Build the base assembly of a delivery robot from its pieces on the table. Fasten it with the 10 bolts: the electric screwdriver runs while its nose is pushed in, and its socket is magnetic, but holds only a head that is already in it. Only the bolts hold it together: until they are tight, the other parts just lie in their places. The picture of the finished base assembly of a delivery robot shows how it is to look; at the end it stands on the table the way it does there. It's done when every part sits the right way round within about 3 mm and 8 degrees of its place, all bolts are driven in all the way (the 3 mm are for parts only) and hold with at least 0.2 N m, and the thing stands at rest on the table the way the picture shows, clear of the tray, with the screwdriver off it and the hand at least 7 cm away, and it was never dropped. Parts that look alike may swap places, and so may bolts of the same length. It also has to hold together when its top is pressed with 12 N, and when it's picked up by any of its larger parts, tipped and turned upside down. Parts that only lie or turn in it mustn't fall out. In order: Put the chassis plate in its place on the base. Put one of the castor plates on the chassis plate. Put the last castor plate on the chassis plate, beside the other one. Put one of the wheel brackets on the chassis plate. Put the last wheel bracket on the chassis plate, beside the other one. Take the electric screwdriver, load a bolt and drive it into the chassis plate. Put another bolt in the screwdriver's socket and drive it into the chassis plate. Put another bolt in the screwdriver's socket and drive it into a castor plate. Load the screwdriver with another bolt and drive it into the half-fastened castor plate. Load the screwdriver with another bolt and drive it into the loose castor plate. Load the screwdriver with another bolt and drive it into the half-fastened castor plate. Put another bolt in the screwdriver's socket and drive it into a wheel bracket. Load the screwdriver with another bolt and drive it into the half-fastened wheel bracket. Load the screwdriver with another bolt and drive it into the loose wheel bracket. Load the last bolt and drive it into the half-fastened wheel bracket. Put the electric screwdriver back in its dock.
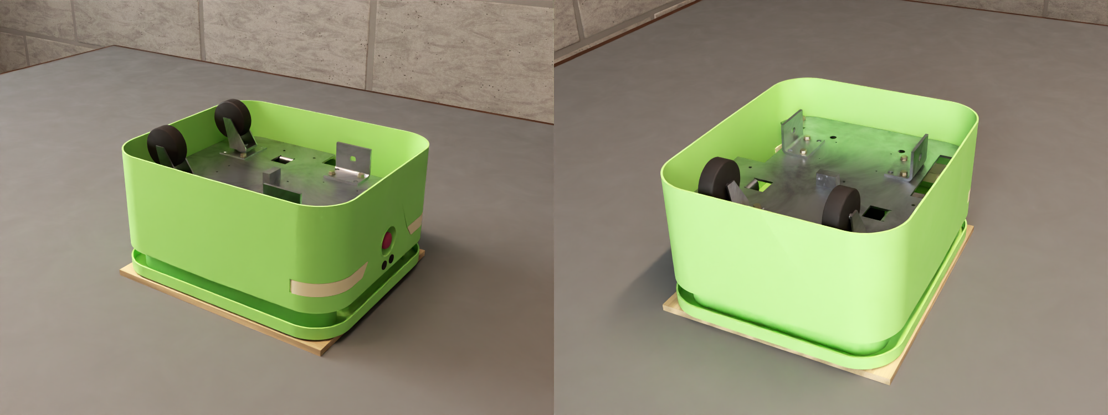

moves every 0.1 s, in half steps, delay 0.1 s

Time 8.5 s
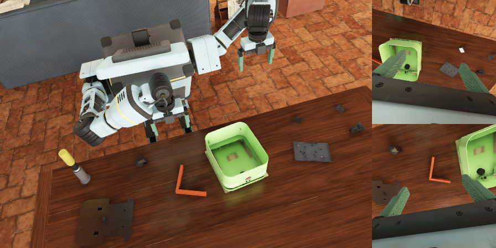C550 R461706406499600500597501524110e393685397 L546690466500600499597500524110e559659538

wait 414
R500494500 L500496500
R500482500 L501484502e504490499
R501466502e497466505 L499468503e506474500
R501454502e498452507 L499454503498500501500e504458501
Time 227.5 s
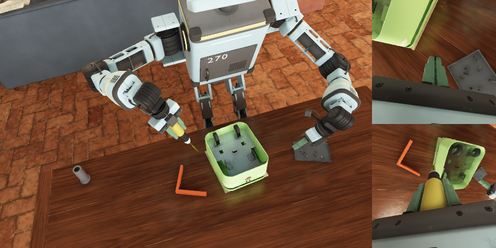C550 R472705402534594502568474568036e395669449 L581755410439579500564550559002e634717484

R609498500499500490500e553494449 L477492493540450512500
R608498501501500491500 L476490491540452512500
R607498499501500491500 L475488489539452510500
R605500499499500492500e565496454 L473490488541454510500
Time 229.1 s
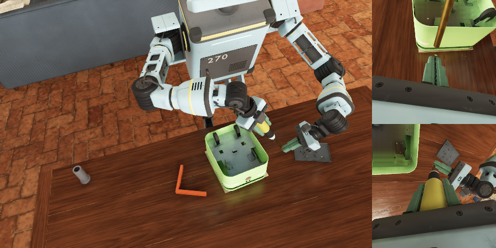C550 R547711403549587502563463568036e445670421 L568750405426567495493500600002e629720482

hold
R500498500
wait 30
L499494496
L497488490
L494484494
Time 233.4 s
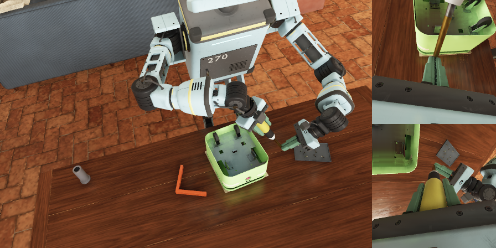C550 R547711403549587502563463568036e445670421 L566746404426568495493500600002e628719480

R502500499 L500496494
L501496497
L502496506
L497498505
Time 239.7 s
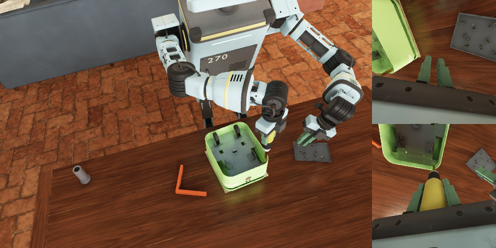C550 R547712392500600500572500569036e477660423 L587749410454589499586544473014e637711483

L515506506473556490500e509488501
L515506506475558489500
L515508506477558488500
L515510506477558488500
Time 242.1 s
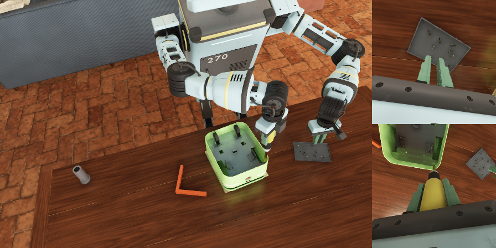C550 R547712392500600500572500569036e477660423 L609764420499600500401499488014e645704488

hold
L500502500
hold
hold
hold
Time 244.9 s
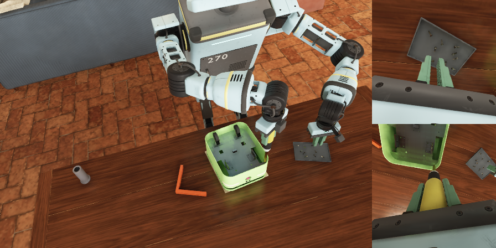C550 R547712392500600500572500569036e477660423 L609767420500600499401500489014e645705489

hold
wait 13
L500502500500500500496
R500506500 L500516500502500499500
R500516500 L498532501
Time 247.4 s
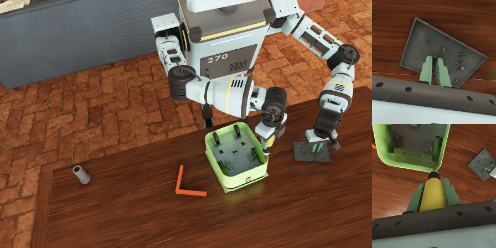C550 R548719392500600500572500569036e477663423 L609779420500600500400500490009e642710488

hold
L500502500500500500491
hold
hold
hold
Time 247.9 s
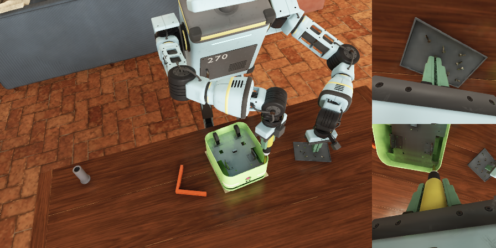C550 R548719392500600500572500569036e477663423 L609779420500600500400500490002e642710488

hold
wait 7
R499498498
R501502496
R501506496
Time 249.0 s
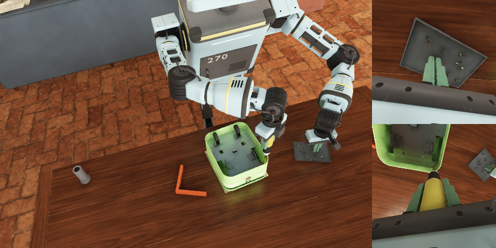C550 R547719392500600500572500569036e477663423 L609779420500600500400500490002e642710488

R503504503
R501500508
R495500504
R492500496
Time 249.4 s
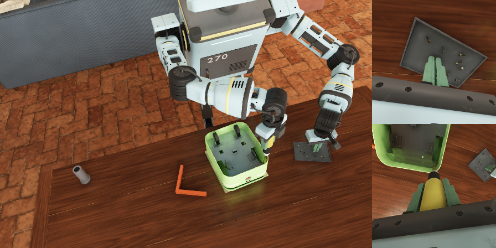C550 R548720392499600499572501569036e477664422 L609779420500600500400500490002e642710488

R500500494
R507500496 L501502502
R504500501
R499500503
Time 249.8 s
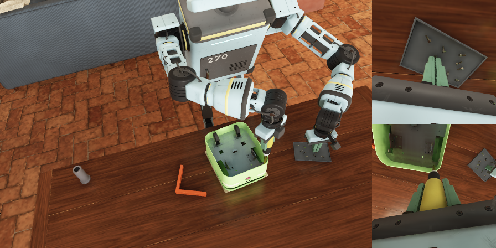C550 R548720392499600501572500569036e477664423 L609779420500600500400500490002e642710488

R496502501
R498506501
R500510500
R500512500 L500502500
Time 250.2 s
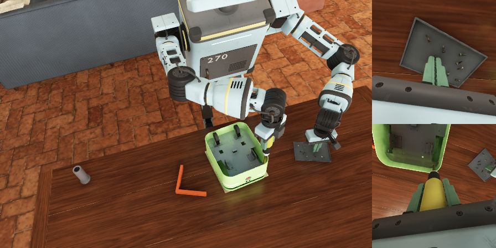C550 R547720392500600500572500569036e476664422 L609779420500600500400500490002e642710488

R500512500
hold
hold
hold
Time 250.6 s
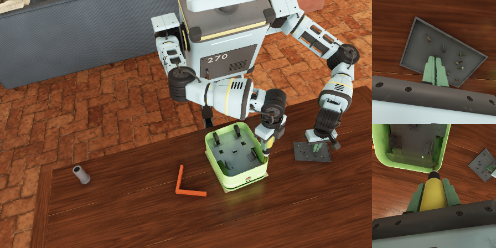C550 R547721392500600500572500569036e476665422 L609779420500600500400500490002e642710488

R499508498
R499508498501502502500
R501508497
R502508499e503496501
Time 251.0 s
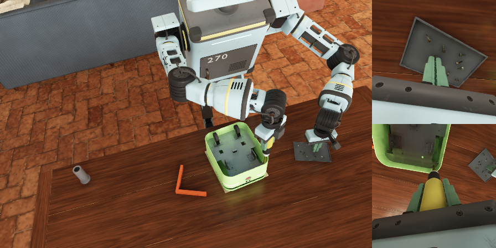C550 R547721392500600500573500569036e477665422 L609779420500600500400500490002e642710488

R501508502 Le503494497
R499508503
R496508501500500500500
R496510499
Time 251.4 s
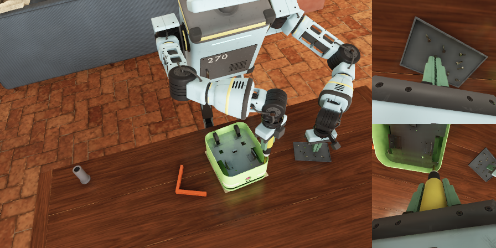C550 R548721392499600500573501568036e477664422 L609779420500600500400500490002e643709488

hold
R497510497501502502500
R499510496
R501508496
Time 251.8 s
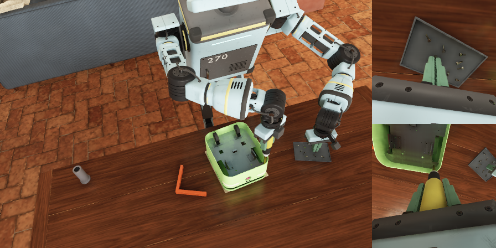C550 R547721392500600500573500568036e476664422 L609779420500600500400500490002e643709488

R502508499
R503510501
R501510502
R499508503
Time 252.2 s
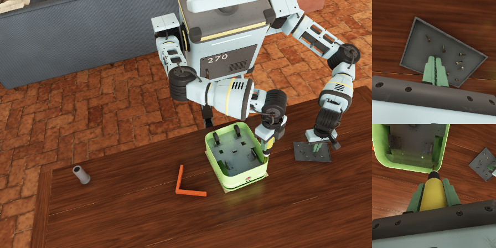C550 R548721392499600500574500568036e477664422 L609779420500600500400500490002e643709488

R496508501
R496508499
R497510497503502501500
R497510497
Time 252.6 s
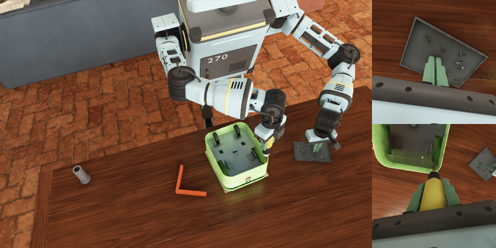C550 R547721392500600499574500568036e476664422 L609779420500600500400500490002e643709488

R499510498
hold
R500508500
hold
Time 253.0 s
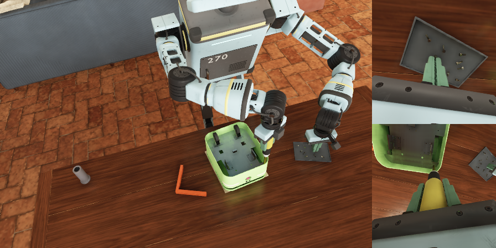C550 R547722392500600500574500567036e477665422 L609779420500600500400500490002e643709488

R500510500498502501500
hold
hold
hold
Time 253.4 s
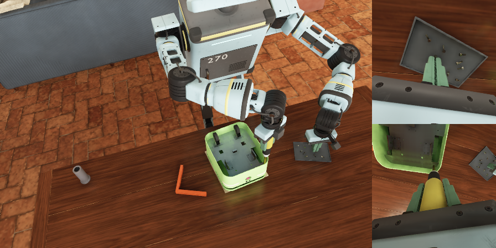C550 R547722392500600500575500566036e476664422 L609779420500600500400500490002e643709488

hold
R500498500500500500500
hold
hold
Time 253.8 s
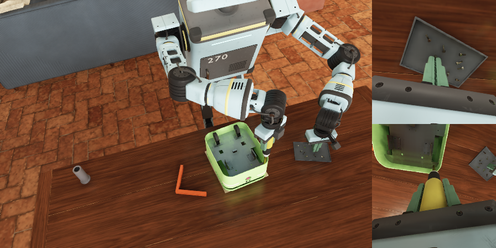C550 R547721392500600500574500567036e476664422 L609779420500600500400500490002e643709488

hold
hold
hold
hold
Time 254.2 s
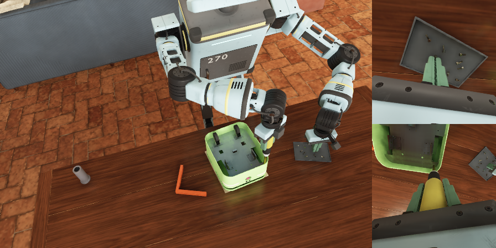C550 R547721392500600500574500567036e476664422 L609779420500600500400500490002e643709488

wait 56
L500496500
R499498498 L499480498
R499492498 L497462497500496500500
R500488500 L488456496501478504500
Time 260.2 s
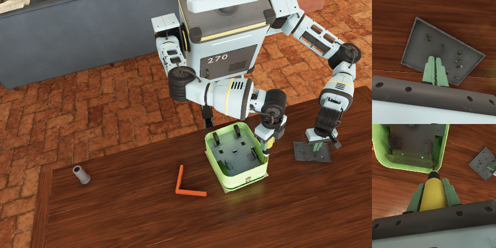C550 R547721392500600500574500567036e476664422 L609776420500600500401500490002e643708488

R500484500 L482458495502458508500
R500484500 L479468494506446511500
R501486502 L477478493506440511500
R503484501 L477486493508438510500
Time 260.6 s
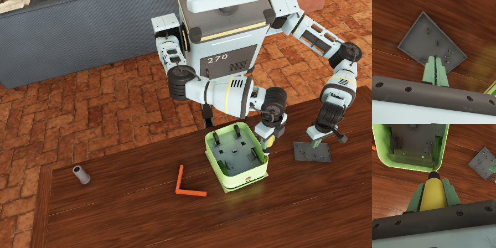C550 R547719392500600500574500567036e476663422 L605768419494600502410495458002e643707487

R502482499 L479490492508438512500
R500480500 L479492494510438511500
R501480502 L479492494511438509500
R500478500 L479492494511438509500e494502496
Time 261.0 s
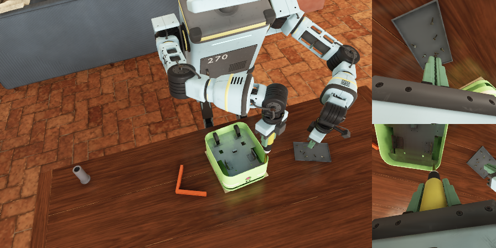C550 R548715392500600500574500567036e477662423 L600765417484599503440493420002e641709486

R500476500 L481494494512438511500
R500474500 L484492495514440510500
R501472502 L482494497516440510500
R500470500 L482494495518440509500
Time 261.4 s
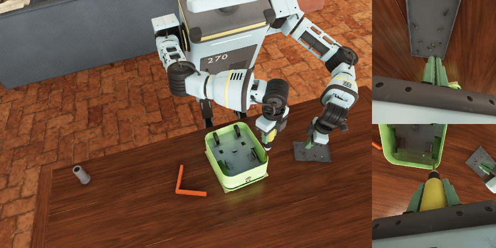C550 R548710392500600500574500567036e477659423 L596763415475597503483499401002e640710485

R500472500 L482494495520440510500
R499476503501500496500 L484492495520440510500
R499476503501500491500 L485492494521440508500
R499478504500500487500 L485492494521440508500
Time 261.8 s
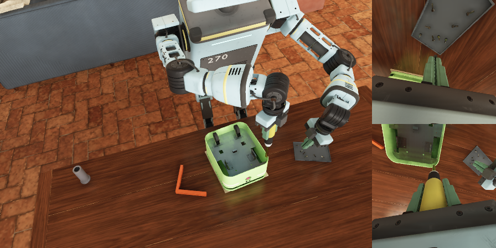C550 R548704392502600500574498567036e477657424 L593762414466594504528514405002e638712485

R499484509499500485500e465492497 L484492495522442510500
R497490511501500485500 L482494495524442509500
R496494512501498483500 L483494493526442508500
R496502512501498483500 L484496495528442510500e499506496
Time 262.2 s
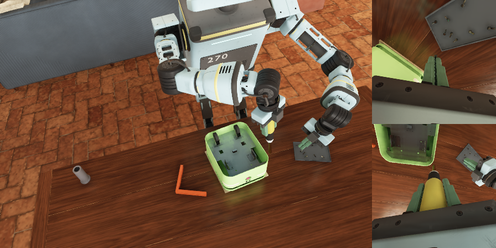C550 R547701394513599501573490567036e470656423 L589760413458591503564532431002e636714484

R495500510501500485500 L484492495528444510500
R496502512501498485500 L484492497528444508500
R497502511501498483500e461508498 L484490495530444509500
R497508509501500483500 L484494495530446509500
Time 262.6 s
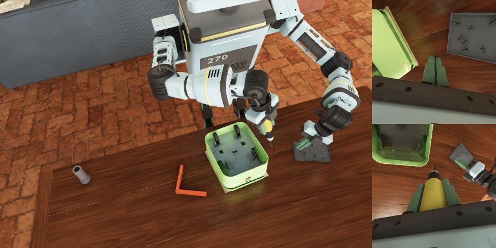C550 R546702397525597501571480568036e461659421 L586759412450587503583548472002e636715484

R497506509501500483500 L483494493532446508500
R497506511501498485500 L484492495532446508500
R497504511501498485500 L484490495535446510500
R497506511501500485500 L484492495535448510500
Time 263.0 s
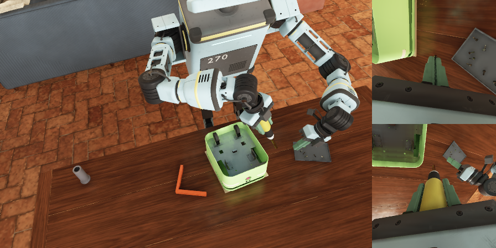C550 R546704399537593502567471568036e453662421 L582757410443582501581555520002e634717483

R497510509501500485500 L484494495537448509500
R497510509500498487500 L483492493537448509500
R499508511501498489500 L483492493537450511500e497500499
R501508508500500494500 L483490493539450510500
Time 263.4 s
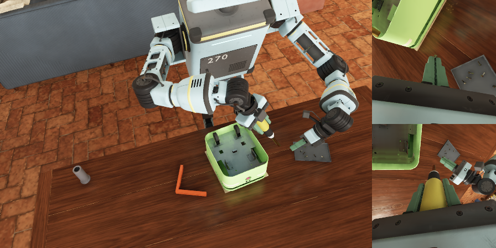C550 R545706401547588503564464568036e447667421 L578755409437577500560549564002e632718483

R502510506499500496500 L483490493539450510500
R502512506 L479490492539452510500
R501510504 L479488492541454510500
R503508501 L476488491542454512500
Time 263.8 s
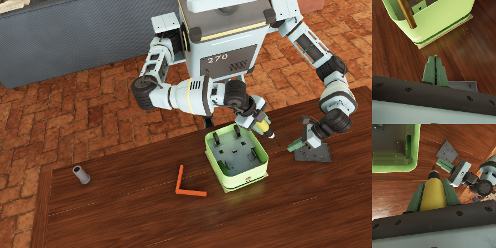C550 R546709402549587503563463569036e445669421 L574753407431572498527528592002e631719483

R504506501 L476488491539456510500
R505506503 L479490492532466508500
R503504501 L483492493521478506500
R503504501 L491496497509488503500
